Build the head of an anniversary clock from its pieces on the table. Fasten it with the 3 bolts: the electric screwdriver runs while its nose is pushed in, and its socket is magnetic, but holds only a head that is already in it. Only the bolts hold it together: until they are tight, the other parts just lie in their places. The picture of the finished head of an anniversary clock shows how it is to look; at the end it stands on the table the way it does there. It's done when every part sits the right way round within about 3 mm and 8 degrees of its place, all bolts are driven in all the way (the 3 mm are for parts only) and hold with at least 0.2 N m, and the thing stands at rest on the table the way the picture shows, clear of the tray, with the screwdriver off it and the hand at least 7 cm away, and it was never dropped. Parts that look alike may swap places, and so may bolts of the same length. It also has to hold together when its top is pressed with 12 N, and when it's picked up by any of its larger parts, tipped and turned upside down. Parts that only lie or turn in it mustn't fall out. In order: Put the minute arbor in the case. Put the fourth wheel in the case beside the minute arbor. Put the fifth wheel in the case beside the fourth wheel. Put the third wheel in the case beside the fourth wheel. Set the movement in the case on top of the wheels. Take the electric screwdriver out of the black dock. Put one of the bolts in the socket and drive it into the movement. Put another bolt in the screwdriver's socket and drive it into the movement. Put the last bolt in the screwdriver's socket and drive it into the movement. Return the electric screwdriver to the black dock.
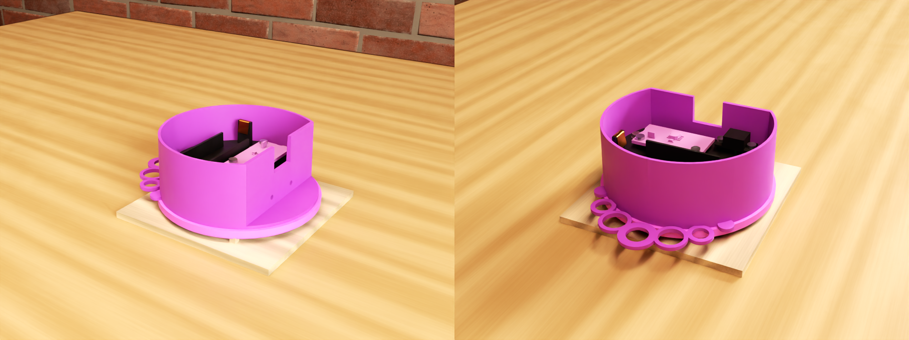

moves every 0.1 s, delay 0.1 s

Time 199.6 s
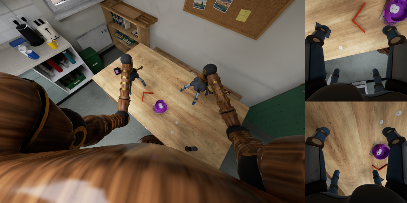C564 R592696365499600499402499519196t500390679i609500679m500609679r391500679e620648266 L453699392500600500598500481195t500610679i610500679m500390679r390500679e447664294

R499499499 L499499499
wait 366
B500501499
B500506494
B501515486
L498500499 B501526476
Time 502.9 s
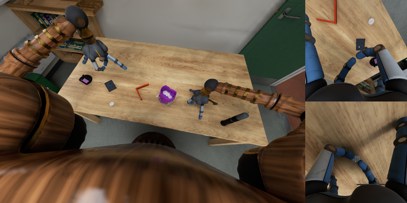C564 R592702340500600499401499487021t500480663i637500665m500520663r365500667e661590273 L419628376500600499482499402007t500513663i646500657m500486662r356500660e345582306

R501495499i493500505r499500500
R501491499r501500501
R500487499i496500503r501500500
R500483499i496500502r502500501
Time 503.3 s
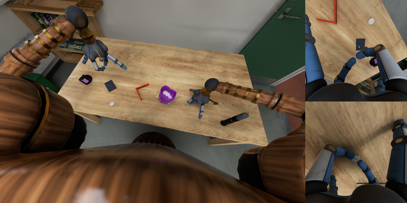C564 R592699340500600500401499487021t500480663i630500670m500520663r366500667e661588273 L419628376500600499482499402007t500513663i646500657m500486662r356500660e345582306

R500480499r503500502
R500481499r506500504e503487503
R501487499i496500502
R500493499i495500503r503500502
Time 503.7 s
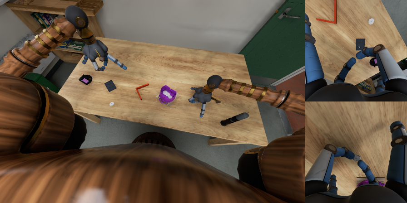C564 R592691340500600500401500488021t500480663i627500672m500520663r371500671e663582273 L419628376500600499482499402007t500513663i646500657m500486662r356500660e345582307

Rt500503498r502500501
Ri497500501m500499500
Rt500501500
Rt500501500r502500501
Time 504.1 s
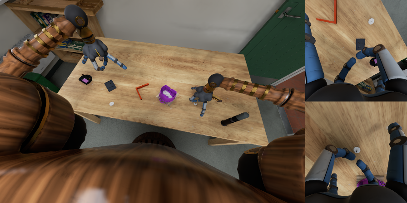C564 R592690340500600499401499487012t500484661i621500675m500515660r374500672e663582273 L419628376500600499482499402007t500513663i646500657m500486662r356500660e345582307

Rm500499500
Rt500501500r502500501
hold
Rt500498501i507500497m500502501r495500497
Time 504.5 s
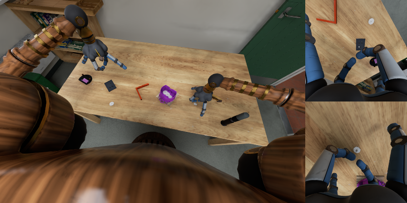C564 R592690340500600499401499487010t500485661i621500674m500514660r376500673e663582273 L419628376500600499482499402007t500513663i646500657m500486662r356500660e345582307

Rt500494501i517500490m500507502r486500490
Rt500491502i519500487m500510503r484500489
Ri516500488r484500488
Ri511500491r490500492
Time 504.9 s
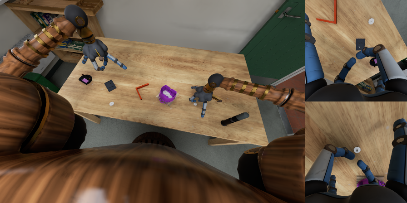C564 R592690340500600499401499487025t500477662i638500664m500522662r362500664e663582273 L419628376500600499482499402007t500513663i646500657m500486662r356500660e345582307

Ri506500495
hold
Rr499500499
hold
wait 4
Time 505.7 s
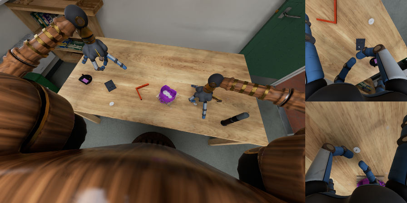C564 R592690340500600499401499487029t500476663i646500657m500524663r354500657e663582273 L419628376500600499482499402007t500513663i646500657m500486662r356500660e345582307

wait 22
R500494499
R501484499
R501472499
R500462500
